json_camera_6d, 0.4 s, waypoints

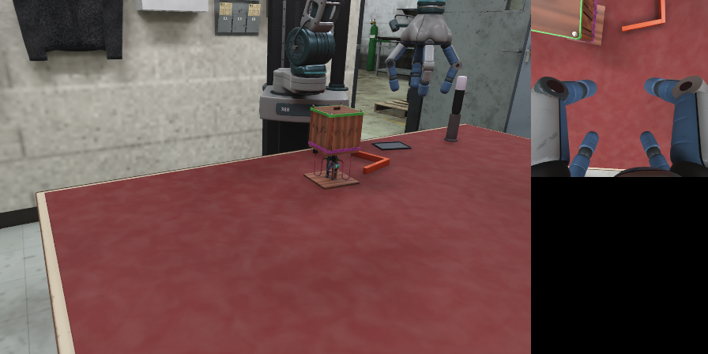R 369 -220 977, -2 94 35, 98 8 -17, 93, tips 0 -54 157, 58 0 158, 0 58 158, -58 0 158. Base. Camera 1169, 2 -93 -36
{"arm": {"position": [0.369, -0.220, 0.977], "rotation": [0.184, -0.339, 0.923, 0.983, 0.082, -0.166], "gripper": 0.093, "thumb": [0.000, -0.054, 0.157], "index": [0.058, 0.000, 0.158], "middle": [0.000, 0.058, 0.158], "ring": [-0.058, 0.000, 0.158]}, "base": [0.000, 0.000, 0.000]}

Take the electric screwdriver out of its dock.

{"arm": {"position": [0.443, -0.261, 1.081], "rotation": [0.052, -0.355, 0.933, 0.998, 0.035, -0.042], "gripper": 0.059, "thumb": [0.000, -0.039, 0.157], "index": [0.041, 0.000, 0.158], "middle": [0.000, 0.041, 0.158], "ring": [-0.041, 0.000, 0.158]}, "base": [0.000, 0.000, 0.000]}
